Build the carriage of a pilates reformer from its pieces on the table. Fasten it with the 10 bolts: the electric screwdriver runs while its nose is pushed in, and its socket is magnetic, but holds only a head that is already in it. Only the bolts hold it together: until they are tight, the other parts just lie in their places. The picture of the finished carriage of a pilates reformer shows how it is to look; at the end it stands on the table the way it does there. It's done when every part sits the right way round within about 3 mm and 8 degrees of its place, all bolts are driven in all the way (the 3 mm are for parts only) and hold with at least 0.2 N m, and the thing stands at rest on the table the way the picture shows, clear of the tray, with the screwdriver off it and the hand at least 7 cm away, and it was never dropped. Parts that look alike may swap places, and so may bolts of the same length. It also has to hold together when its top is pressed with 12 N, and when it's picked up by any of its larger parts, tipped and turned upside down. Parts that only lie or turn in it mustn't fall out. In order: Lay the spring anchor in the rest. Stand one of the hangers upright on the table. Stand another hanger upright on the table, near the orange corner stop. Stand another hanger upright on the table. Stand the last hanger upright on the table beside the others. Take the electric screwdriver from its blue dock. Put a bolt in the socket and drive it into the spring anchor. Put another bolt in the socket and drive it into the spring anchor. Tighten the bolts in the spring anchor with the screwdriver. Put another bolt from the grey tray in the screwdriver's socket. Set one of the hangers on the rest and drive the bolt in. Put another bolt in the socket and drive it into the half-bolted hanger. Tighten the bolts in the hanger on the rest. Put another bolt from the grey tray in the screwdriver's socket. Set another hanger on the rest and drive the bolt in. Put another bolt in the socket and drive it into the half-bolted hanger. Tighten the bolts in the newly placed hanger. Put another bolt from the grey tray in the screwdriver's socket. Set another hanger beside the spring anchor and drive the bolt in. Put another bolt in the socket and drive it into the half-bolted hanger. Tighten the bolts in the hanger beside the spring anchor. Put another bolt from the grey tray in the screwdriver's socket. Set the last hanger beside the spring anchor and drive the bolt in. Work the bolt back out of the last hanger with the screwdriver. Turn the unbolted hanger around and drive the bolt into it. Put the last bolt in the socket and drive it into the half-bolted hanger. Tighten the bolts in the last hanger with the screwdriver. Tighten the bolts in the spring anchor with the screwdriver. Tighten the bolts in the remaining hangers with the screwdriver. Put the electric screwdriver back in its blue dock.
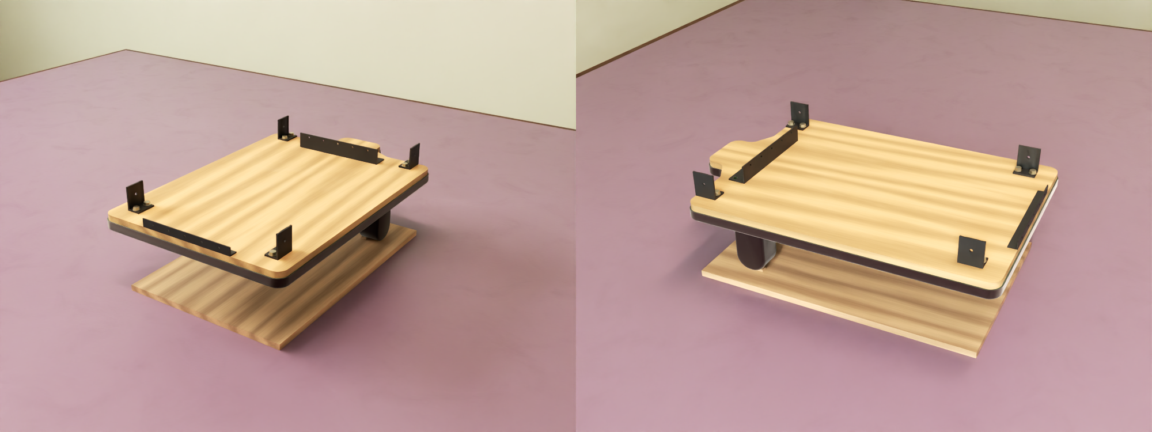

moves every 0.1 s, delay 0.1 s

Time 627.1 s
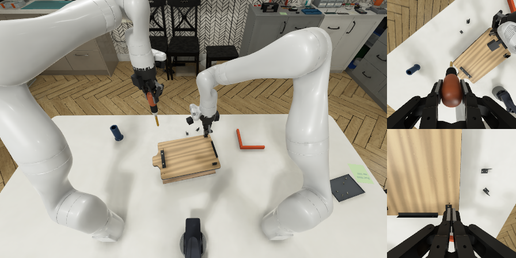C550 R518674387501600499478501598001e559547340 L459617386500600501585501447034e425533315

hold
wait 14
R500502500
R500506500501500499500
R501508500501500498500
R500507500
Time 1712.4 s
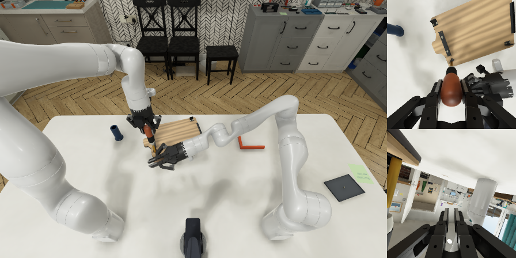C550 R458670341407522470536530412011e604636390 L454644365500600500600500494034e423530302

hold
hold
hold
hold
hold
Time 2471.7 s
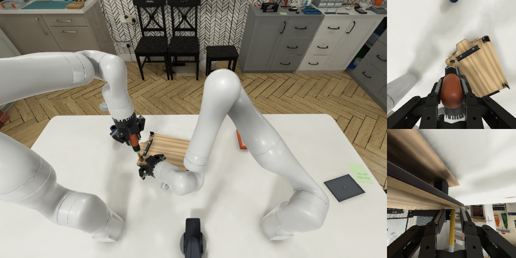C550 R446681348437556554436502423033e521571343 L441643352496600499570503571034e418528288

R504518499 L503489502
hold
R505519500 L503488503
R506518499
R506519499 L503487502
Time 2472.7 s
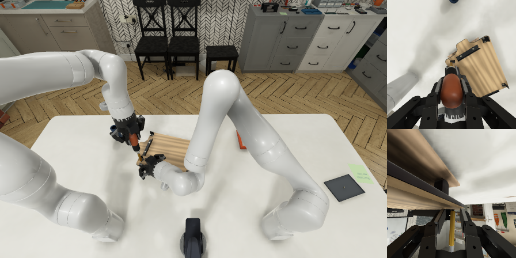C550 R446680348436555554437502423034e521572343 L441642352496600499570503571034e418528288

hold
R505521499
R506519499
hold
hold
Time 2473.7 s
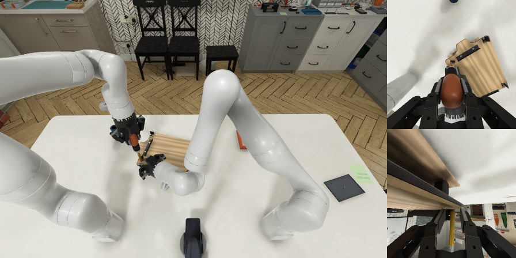C550 R446680348436555554437502423034e521572343 L441642352496600499570503571034e418528288

hold
R505521499
R505519499
R505521499
hold
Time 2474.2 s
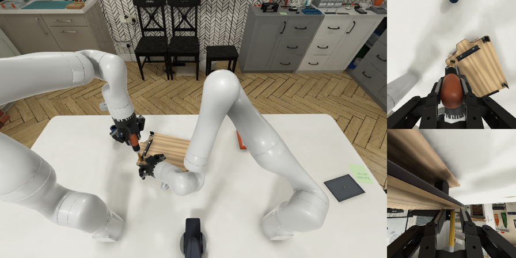C550 R446680348436555554437502423034e521572343 L441642352496600499570503571034e418528288

hold
R506518498
R506516499 L504489502
R505514499 L503490502
R505512499 L503491502
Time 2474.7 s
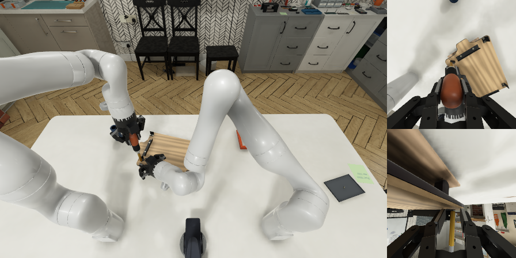C550 R446680348436555554437502423034e521571343 L441642352496600499570503571034e418528288

R503509499 L503492503
R503508499 L502494502
R501508500 L502495502
R501505501 L502496502
R501503501 L502497502
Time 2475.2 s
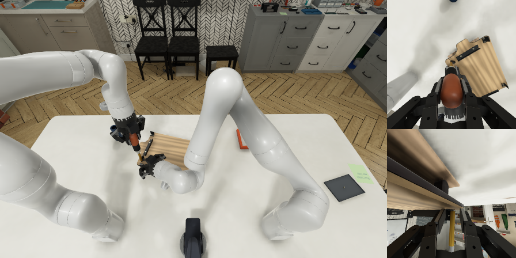C550 R447680348437557553436502423033e522570343 L441643353497600499570503571034e418528288

R500501500 L502498502
R499499500
hold
L501498500
hold
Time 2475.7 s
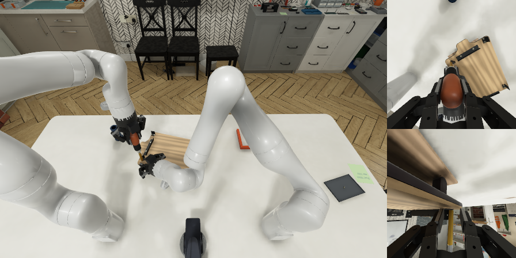C550 R447680348438558552436501423034e523569343 L442643353497600500570502571034e418528288

hold
hold
hold
hold
hold
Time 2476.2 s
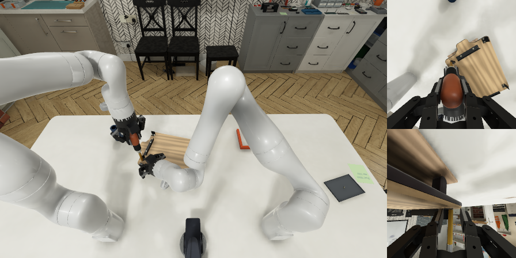C550 R447680348438558552436501423034e523569343 L442643353498600500570502571034e418528288

hold
hold
hold
hold
hold
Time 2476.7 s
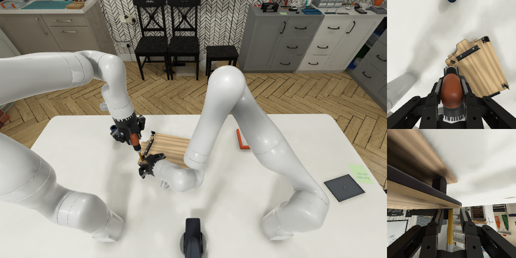C550 R447680348438558552436501423034e523569343 L442643353498600500570502571034e418528288

hold
hold
hold
hold
hold
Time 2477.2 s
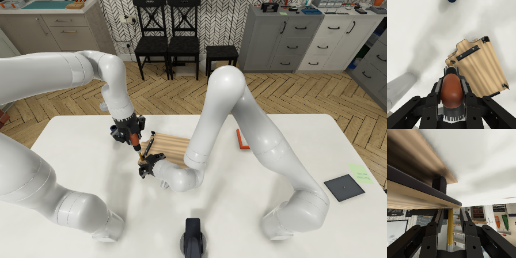C550 R447680348438558552436501423034e523569343 L442643353498600500570502571034e418528287

hold
hold
hold
hold
hold
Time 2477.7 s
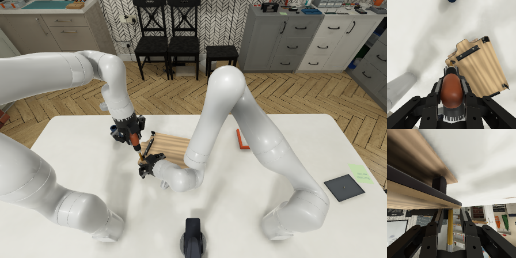C550 R447680348438558552436501423034e523569343 L442643353498600500570502571034e418528287

hold
hold
hold
hold
hold
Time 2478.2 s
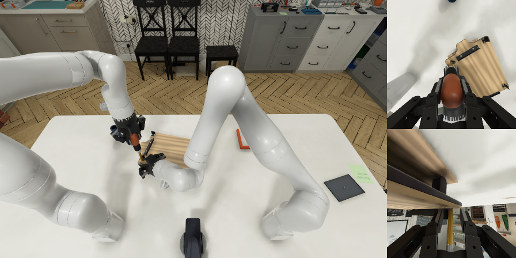C550 R447680348438558552436501423034e523569343 L442643353498600500570502571034e418528287

hold
hold
hold
hold
hold
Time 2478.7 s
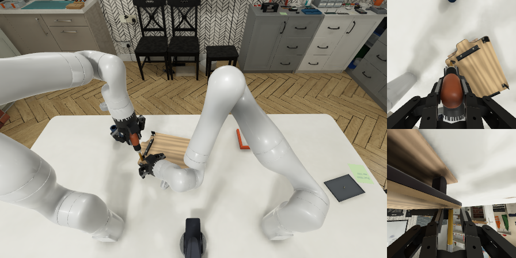C550 R447680348438558552436501423034e523569343 L442643353498600500570502571034e418528287

hold
hold
hold
hold
hold
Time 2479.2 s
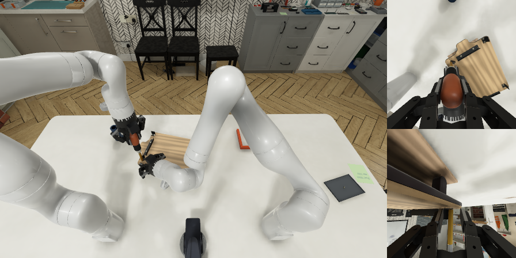C550 R447680348438558552436501423034e523569343 L442643353498600500570502571034e418528287

hold
hold
hold
hold
hold
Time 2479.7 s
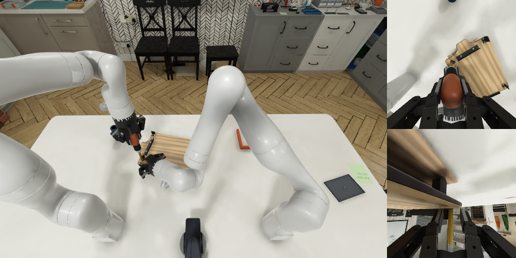C550 R447680348438558552436501423034e523569343 L442643353498600500570502571034e418528287

hold
hold
hold
hold
hold
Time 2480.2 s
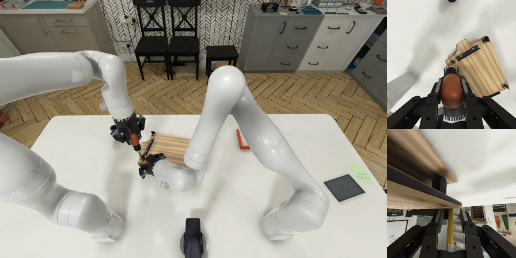C550 R447680348438558552436501423034e523569343 L442643353498600500570502571034e418528287

hold
hold
hold
hold
hold
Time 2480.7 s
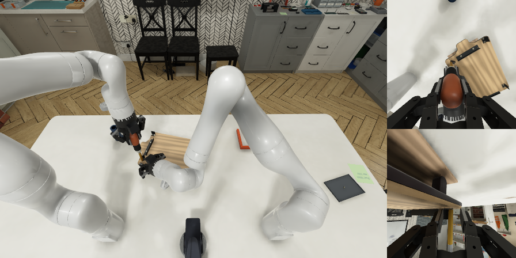C550 R447680348438558552436501423034e523569343 L442643353498600500570502571034e418528288

hold
hold
hold
hold
hold
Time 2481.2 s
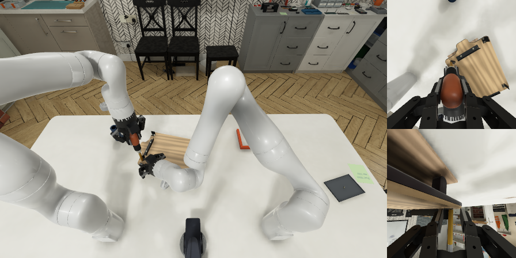C550 R447680348438558552436501423034e523569343 L442643353498600500570502571034e418528288

hold
hold
hold
hold
hold
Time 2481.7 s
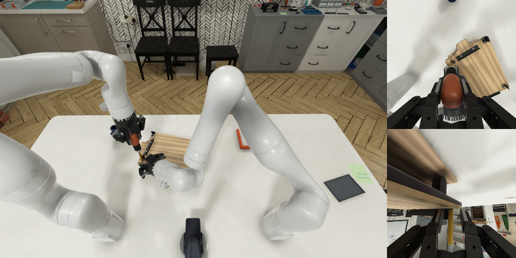C550 R447680348438558552436501423034e523569343 L442643353498600500570502571034e418528287

hold
hold
hold
hold
hold
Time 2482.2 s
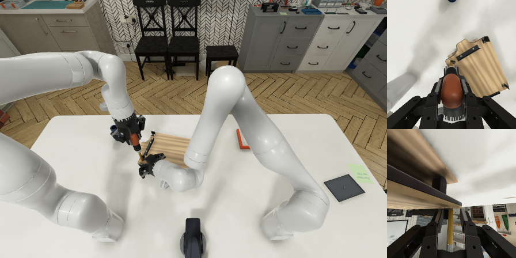C550 R447680348438558552436501423034e523569343 L442643353498600500570502571034e418528287

hold
hold
hold
hold
hold
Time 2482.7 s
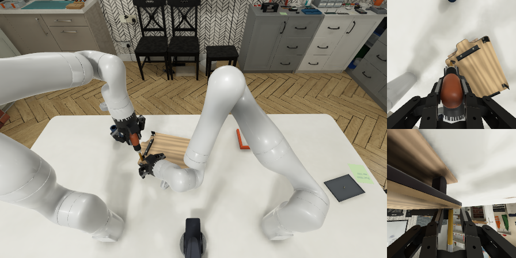C550 R447680348438558552436501423034e523569343 L442643353498600500570502571034e418528288

hold
hold
hold
hold
hold
